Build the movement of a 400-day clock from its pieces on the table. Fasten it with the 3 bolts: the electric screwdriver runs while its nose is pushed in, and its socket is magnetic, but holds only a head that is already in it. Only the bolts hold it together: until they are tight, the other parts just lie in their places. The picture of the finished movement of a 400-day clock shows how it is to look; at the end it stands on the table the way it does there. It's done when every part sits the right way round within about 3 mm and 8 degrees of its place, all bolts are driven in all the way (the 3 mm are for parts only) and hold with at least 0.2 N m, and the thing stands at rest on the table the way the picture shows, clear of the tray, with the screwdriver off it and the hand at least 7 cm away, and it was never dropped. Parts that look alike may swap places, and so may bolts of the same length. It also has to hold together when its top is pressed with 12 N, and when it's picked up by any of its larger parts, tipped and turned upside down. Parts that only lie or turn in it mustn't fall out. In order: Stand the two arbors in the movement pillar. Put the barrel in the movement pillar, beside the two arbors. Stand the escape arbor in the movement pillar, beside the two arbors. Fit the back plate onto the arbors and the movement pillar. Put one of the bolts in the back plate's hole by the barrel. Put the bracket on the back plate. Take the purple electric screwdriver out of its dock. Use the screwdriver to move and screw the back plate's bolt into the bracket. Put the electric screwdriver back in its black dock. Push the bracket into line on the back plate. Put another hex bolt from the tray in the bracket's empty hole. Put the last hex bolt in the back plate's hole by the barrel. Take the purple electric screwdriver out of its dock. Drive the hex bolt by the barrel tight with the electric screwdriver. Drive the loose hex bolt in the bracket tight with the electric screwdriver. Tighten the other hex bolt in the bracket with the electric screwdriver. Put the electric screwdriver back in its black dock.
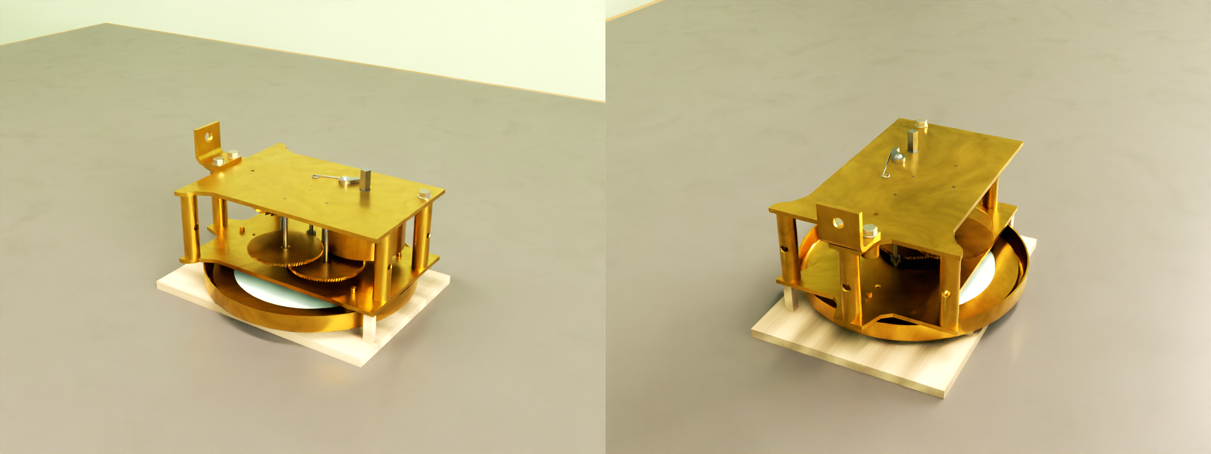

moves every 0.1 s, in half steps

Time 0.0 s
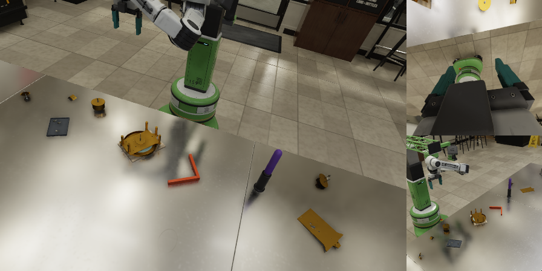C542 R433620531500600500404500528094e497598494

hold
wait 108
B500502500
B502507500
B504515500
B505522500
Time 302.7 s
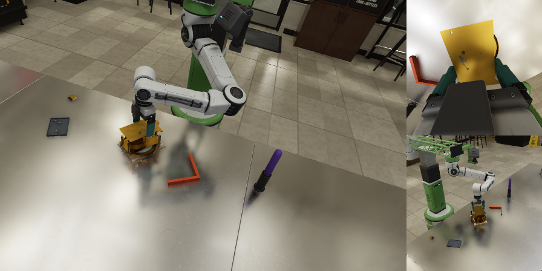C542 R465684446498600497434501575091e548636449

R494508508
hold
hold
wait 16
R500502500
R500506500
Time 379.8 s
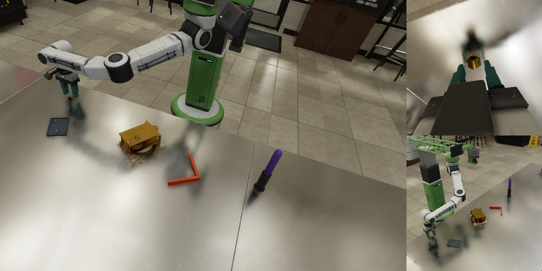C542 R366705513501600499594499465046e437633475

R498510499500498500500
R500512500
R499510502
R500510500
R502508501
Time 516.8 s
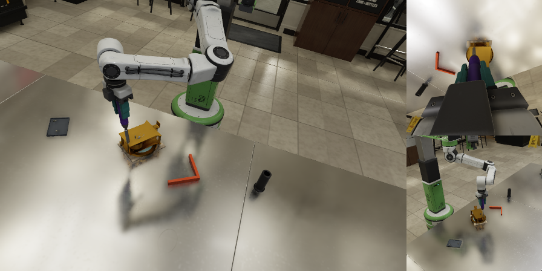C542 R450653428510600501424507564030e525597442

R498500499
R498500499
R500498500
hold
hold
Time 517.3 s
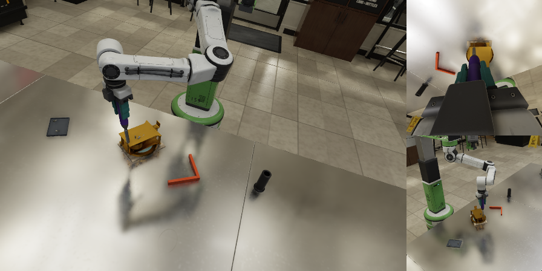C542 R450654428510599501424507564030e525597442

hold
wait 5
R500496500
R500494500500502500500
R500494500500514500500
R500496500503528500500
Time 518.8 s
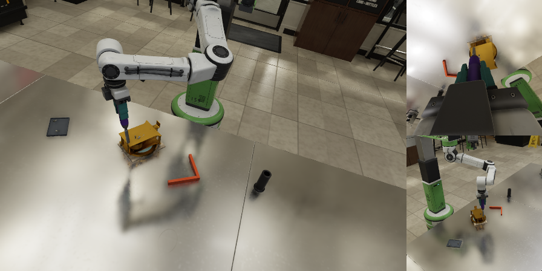C542 R450653428510599501443505582030e525596442

R499496502500502500500
R499496502502514501500
R499496502502526501500
R502496501503534500500
R500498503503532500500e500488497
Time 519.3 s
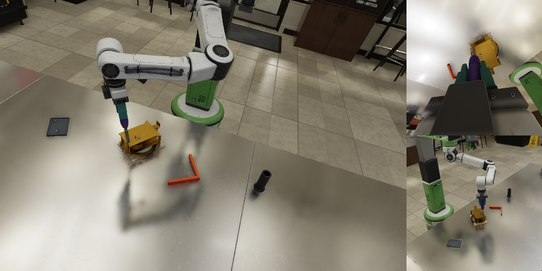C542 R450653428510599501460503592030e525595442

R502502501503520500500
R500504500
R500500500500502500500
R500496500500502500500
R500496500502514501500
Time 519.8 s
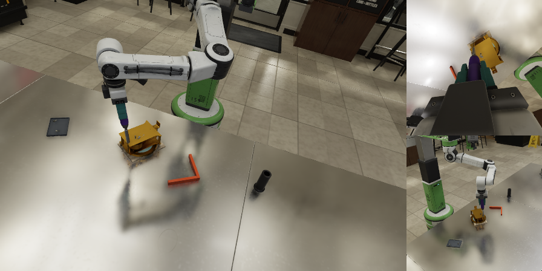C542 R450653428510599501467502594030e525594442

R500496500502528501500
R500498500503534500500
R500498500503532500500
R500500500503520500500
R502502501
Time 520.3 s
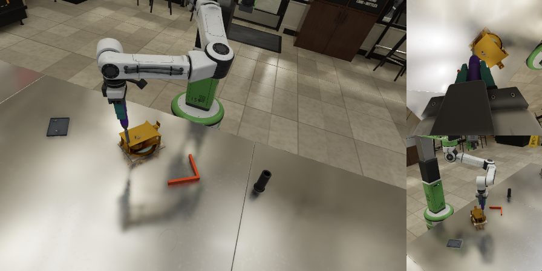C542 R450653428510600501491500600030e525594441

hold
R502502501500500500500
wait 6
R499498502
R499490502
R499484502
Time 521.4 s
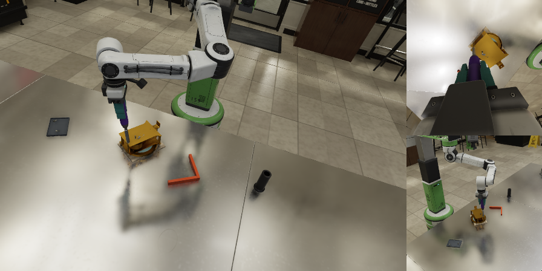C542 R450652428510600501491500600030e525593441

R498478499
R500480500499500504500
R502484501497500510500e523494504
R505488504497500513500
R505492504500500513500
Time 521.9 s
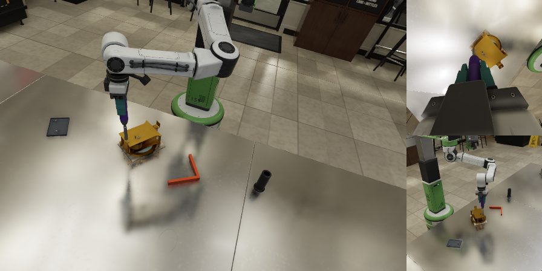C542 R450649428503600499491501600030e529592442

R502496501499500510500
hold
R500496500
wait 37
R502498501
R504502501
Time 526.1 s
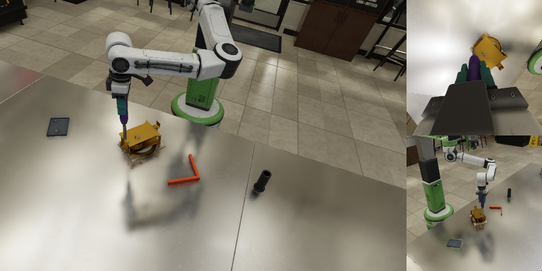C542 R450649428500600499491501600030e531593443

R507504501
R509506502
R509504502
R509504502
R509504502
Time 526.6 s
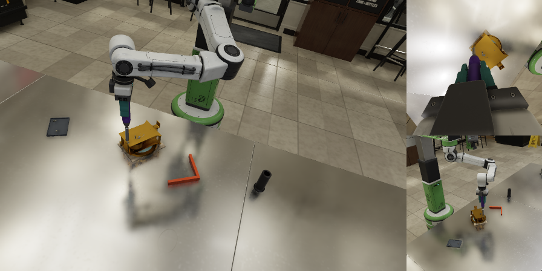C542 R453651429500600499491501600030e533594444

R509506502
R506504502
R503502503
R502500501
R500500500
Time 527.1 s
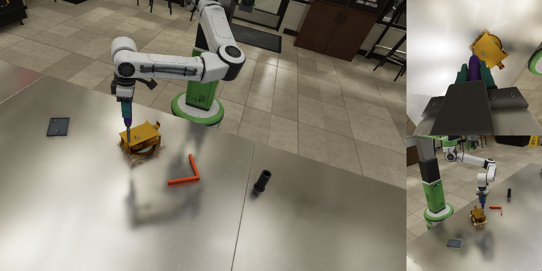C542 R454652429500600499491501600030e535595444

R498502499
hold
R500502500
hold
R499500502
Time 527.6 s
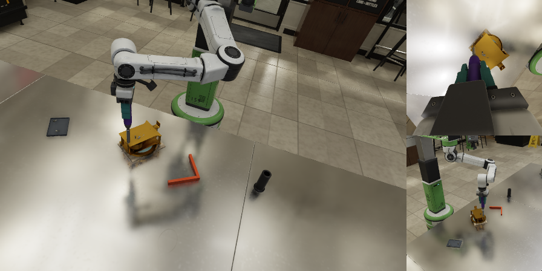C542 R453653429500600499491501600030e534596444

R499500502
hold
R500500500
R499502502
hold
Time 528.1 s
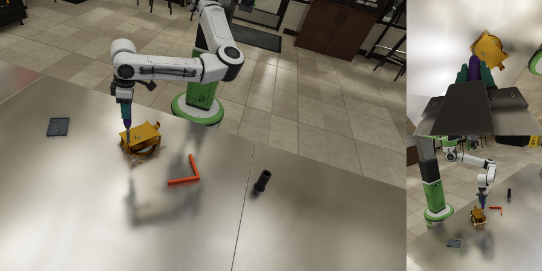C542 R453653429500600499491501600030e534596444

R500498500
R503496500
hold
hold
hold
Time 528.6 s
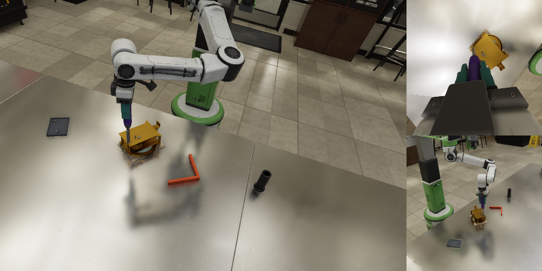C542 R453653429500600499491501600030e534596444

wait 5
R499496502
R499494502500492500500
R500494500500478500500
R500498500500466500500
R500500500500464500500
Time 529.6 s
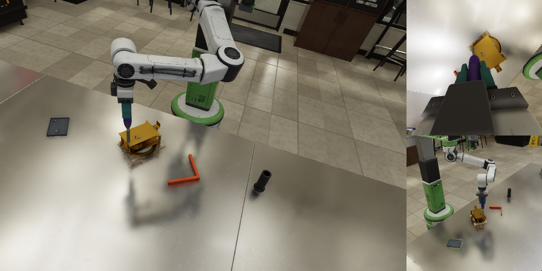C542 R453653429500600499477501597030e534597445

R500500500500474500500
R500502500500488500500
hold
R500496500
R500494500500492500500
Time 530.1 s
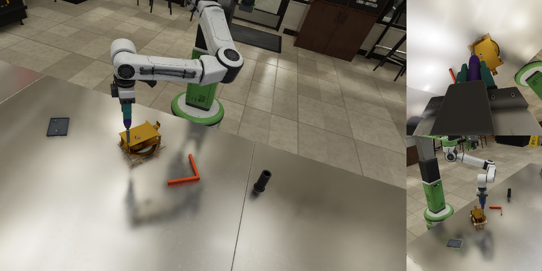C542 R453653429500600499465501594030e534598445

R500496500500478500500
R502498501500468500500
R500498500500464500500e502504501
R500500500500472500500
R500502500
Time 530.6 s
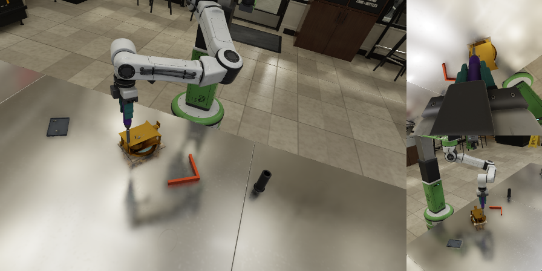C542 R453653429500600499443501582030e534600445

hold
R502496501
R500494500500490500500
R500494500500476500500
R500496500500468500500
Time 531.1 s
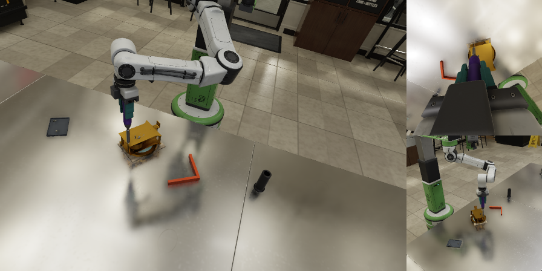C542 R453653429500600499436500577030e534600445

R500498500500466500500
R500502500500474500500
R500504500e502500501
R500502500
R500502500500500500500
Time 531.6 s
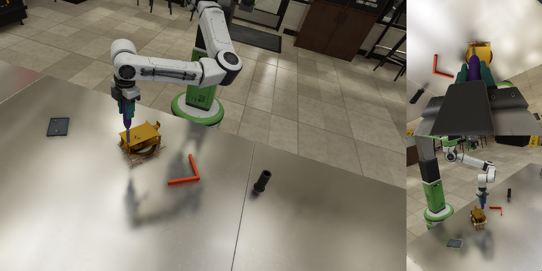C542 R453653429500600500423500564030e534601446

hold
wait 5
R502500501
R500494500
R500488500
R500482500
